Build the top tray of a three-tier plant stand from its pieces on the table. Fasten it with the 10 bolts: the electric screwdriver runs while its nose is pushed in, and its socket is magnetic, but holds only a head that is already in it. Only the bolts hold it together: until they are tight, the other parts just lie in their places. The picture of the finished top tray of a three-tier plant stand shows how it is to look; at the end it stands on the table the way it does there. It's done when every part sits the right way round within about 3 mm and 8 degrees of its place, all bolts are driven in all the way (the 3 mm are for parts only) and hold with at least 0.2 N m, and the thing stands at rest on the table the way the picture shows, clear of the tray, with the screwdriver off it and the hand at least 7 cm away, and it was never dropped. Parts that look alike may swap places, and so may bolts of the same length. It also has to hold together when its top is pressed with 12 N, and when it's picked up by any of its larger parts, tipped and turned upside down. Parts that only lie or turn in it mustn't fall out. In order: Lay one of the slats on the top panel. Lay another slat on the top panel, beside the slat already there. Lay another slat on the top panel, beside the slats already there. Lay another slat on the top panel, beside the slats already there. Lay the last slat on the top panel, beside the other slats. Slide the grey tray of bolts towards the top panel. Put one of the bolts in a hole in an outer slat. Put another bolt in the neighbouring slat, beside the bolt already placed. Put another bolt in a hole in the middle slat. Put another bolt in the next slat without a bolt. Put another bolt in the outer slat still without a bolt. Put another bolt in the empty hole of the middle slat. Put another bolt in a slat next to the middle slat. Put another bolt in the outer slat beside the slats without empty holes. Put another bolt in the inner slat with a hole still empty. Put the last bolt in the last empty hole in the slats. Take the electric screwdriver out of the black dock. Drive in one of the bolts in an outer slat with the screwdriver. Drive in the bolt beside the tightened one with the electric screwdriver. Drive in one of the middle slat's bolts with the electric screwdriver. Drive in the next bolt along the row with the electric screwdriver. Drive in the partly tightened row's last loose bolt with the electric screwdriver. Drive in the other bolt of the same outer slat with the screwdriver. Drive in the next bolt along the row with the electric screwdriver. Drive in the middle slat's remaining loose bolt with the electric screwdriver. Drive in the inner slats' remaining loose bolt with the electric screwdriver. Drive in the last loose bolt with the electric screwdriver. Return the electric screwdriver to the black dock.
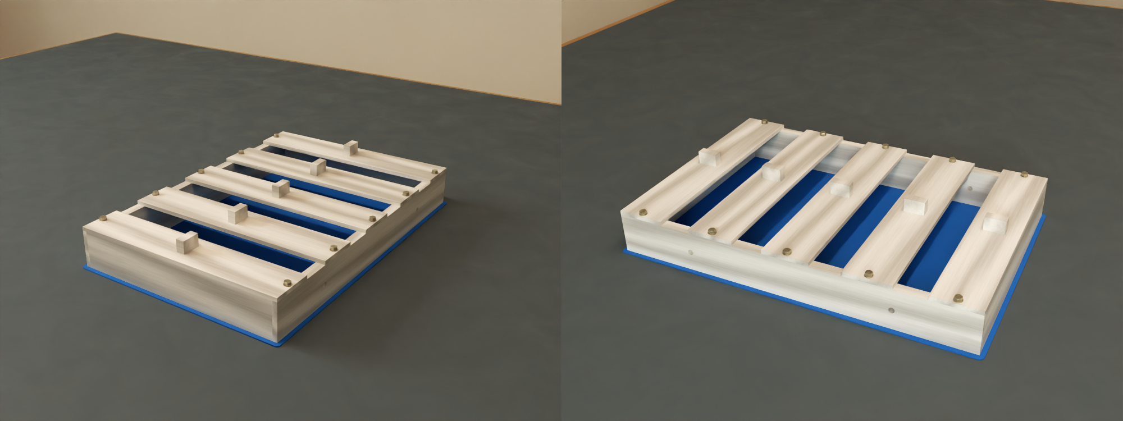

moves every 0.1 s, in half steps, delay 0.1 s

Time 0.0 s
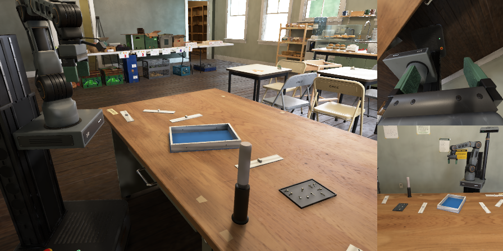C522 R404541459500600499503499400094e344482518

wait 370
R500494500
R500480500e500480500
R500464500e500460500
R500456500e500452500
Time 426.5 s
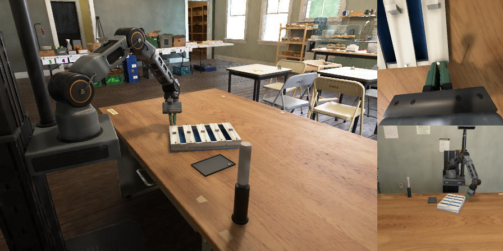C522 R478617536504590457402496482006e441513508

hold
R502502501499500497514
R502502501499500497507
R502502501500500500500
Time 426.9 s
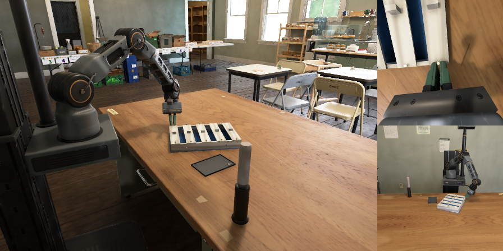C522 R478618536505590456402497482006e441513509

hold
hold
hold
hold
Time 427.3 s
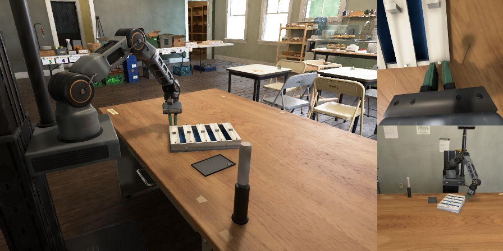C522 R478618536505590456402497483013e441513509

R497488501
R495472504
R495462509
R497462510
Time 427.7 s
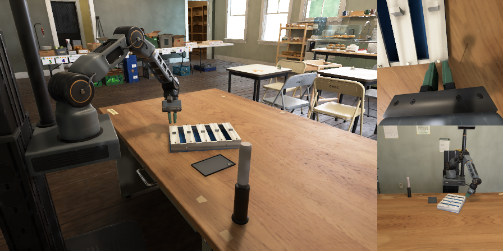C522 R477613537505590456402497483013e439510508

R499472506
R501488503
hold
hold
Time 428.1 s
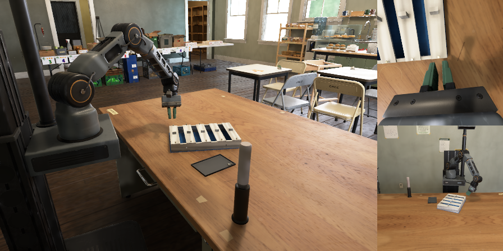C522 R477609538505590456402497482013e438509507

hold
hold
B503500504
R491500508500496500500 B515500517
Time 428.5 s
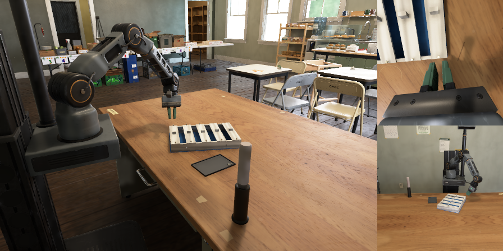C522 R477609538505590456402497482013e439509508

R477500524500492500500 B530501536
R463502537500488500500 B541502551
R458502534500488500500 B544502555
R473500519 B539502547
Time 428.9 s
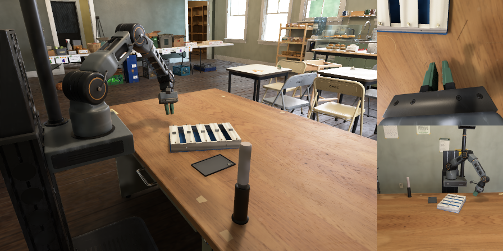C522 R472609558513590458406497465013e439509519

R500500500500500500500 B528501532
R526498483500508500500 B513500513
R545498470500512500500
R544498472500512500500
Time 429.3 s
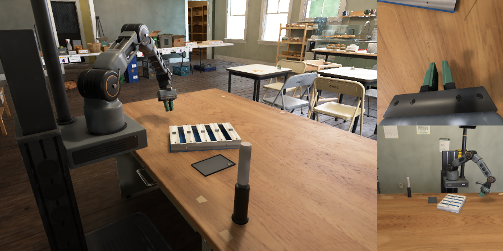C522 R474609567515590458408497461013e444509529

R529500482
R513500493500502500500
hold
R500500500
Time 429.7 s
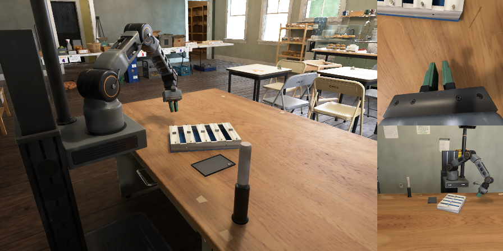C522 R478609565513590458407497464013e446509527

hold
hold
hold
hold
hold
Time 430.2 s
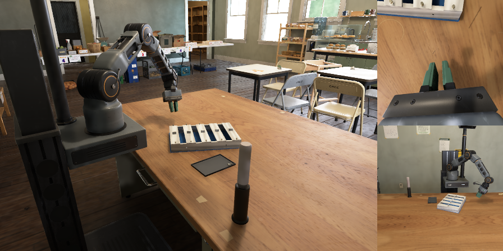C522 R478609565513590458407497464013e446509527

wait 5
R504500493501498503500
R512498475503494506500
R524496454505488512500
R535494435507482520500
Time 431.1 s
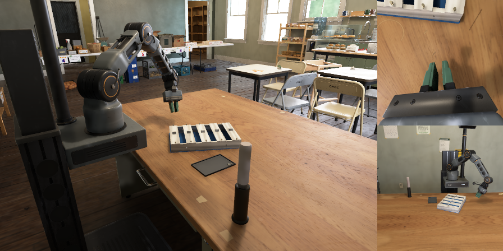C522 R479609562512590459408495462013e447507526

R542494422509476526500
R546490414509472528500
R546490414511470529500
R548492415512468532500
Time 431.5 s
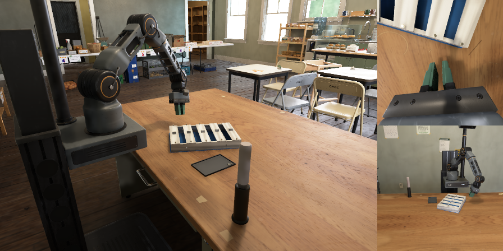C522 R488608546503594466418483446013e454499516

R546494415511468534500
R540492417511468534500
R539492419513466535500
R541492415513464535500
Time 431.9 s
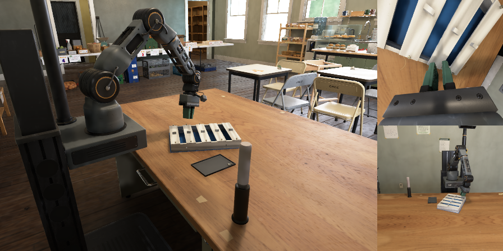C522 R499606525484595474442470424013e464496501

R540496412512464536500
R541500411513464537500
R544502410513464537500
R546504411513462537500
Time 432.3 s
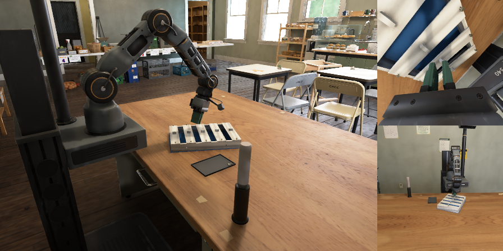C522 R508605506465591476474466409013e475500491

R545506413513462537500
R543506412512462536500
R546506411512464536500
R548508410511466534500
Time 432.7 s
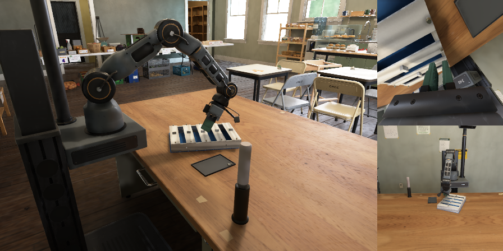C522 R517606489450582473505472404013e483507485

R548512410511466534500
R547516409512466532500
R547520409510468531500
R546524414508472527500
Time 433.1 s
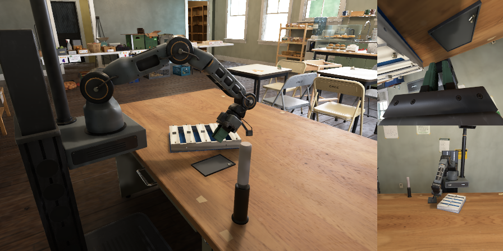C522 R527609469438570466534486407013e492522476

R540532426508476523500
R527538449505482516500
R514540471502488508500
R506532490501494503500
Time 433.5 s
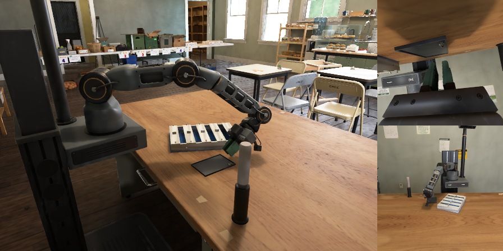C522 R535615453432561459551499414013e497541470

R502520497
R502510501
hold
hold
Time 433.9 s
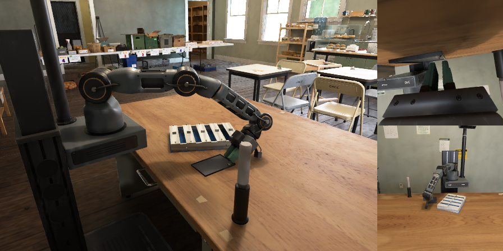C522 R536620452432560458553500415013e497547470

hold
hold
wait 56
R500504500500504500500
R502508501500508500500
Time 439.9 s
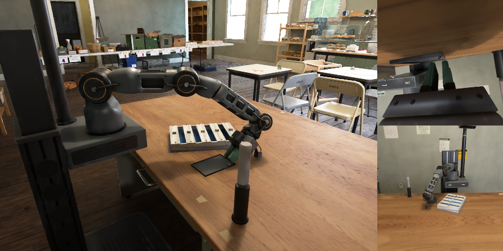C522 R536620452432560458553500415013e497547470

R502510501
R499508502
R498502503
R497500505
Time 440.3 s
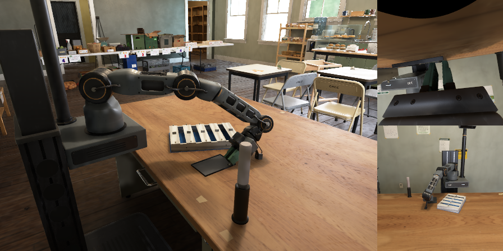C522 R536622452431560460550500413013e497551469

R496500507
R496502507
R496502507
R496500507
